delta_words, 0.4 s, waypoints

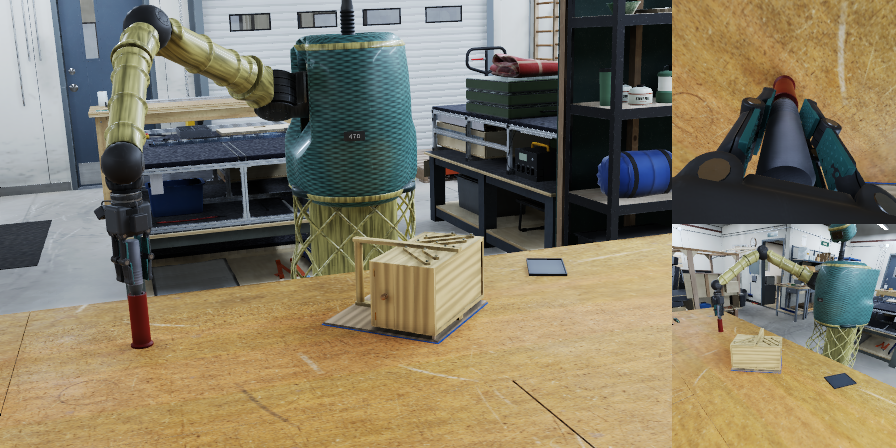R -445 464 1648, 0 100 -1, 70 1 71, 31. Base. Camera 626, -1 22 97, 100 5 0

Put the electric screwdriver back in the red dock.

R right 1 down 6 away 1 tipaway 0 close 8
